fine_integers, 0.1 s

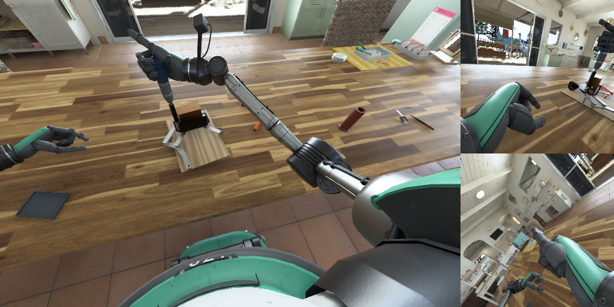R 572 123 293, -28 96 -5, 96 28 1, 0, tips 65 96 80, 22 39 68, 5 39 73, -11 35 71, -29 49 77. L 556 379 73, 1 -80 -59, -94 19 -27, 7, tips 14 -31 124, 15 -63 125, 7 -44 74, -10 -40 66, -21 -39 59. Base. Head -14 49. Camera 134 -19 507, 52 -16 -84, -24 -97 3
57223,12273,29292,-10270,-13742,-9877,0,6478,9560,8002,2181,3860,6827,497,3889,7298,-1086,3535,7079,-2880,4851,7719,55581,37923,7345,14081,-19724,10055,701,1450,-3118,12425,1541,-6285,12506,670,-4352,7375,-984,-4033,6592,-2115,-3877,5927,0,0,0,-2448,8536

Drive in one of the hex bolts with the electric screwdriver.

57273,12326,28697,-10286,-13679,-9848,0,6415,9590,8013,2170,4011,6467,486,4047,6845,-1111,3739,6781,-2891,4881,7645,55615,37911,7322,14065,-19735,10023,715,1461,-3100,12428,1540,-6273,12502,668,-4359,7375,-986,-4036,6597,-2072,-3897,5855,-3,-3,-5,-2437,8536
